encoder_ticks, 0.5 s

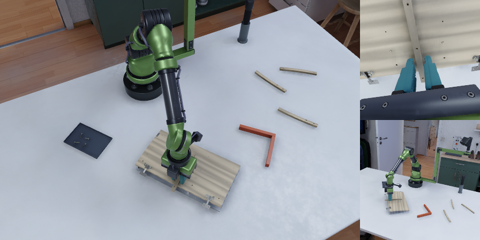R joints 2 37 -9 93 -9 59 24, 457 -70 54, 0 0 -100, 81 59 0, 20. Camera 854 -260 967, -53 26 -81, 45 90 0
2069,2468,1941,3109,1951,2721,2319,20

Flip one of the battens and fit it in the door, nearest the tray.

2069,2472,1942,3109,1954,2715,2321,0
